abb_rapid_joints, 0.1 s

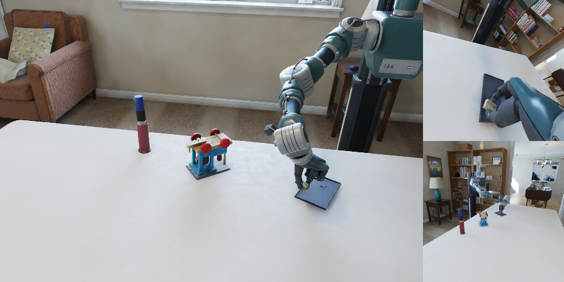R joints 66 38 -59 40 94 -110 -130, 559 -324 41, 0 0 -100, -66 75 0, 6, tips 16 32 124, 15 61 126, 7 45 63, -10 43 56, -22 42 51. Torso joints 635. Base. Camera 1396 -486 662, -85 -13 -51, -15 99 1
MoveAbsJ [66.2,37.9,-59.3,40.1,94.0,-110.4,-129.6], vmax, fine, tool0;
g_MoveTo 6.4;
Set_thumb [15.5,31.5,124.1];
Set_index [15.4,61.2,125.7];
Set_middle [6.8,44.6,63.1];
Set_ring [-10.1,43.3,55.8];
Set_little [-21.7,42.2,50.7];
Set_torso [635.2];
Set_base [0.0,0.0,0.0];

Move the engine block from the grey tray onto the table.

MoveAbsJ [63.1,45.6,-58.5,47.6,101.1,-104.0,-117.1], vmax, fine, tool0;
g_MoveTo 0.0;
Set_thumb [17.0,44.2,120.6];
Set_index [17.2,48.9,122.1];
Set_middle [6.8,44.6,63.0];
Set_ring [-10.2,43.5,55.6];
Set_little [-21.1,41.7,50.9];
Set_torso [631.8];
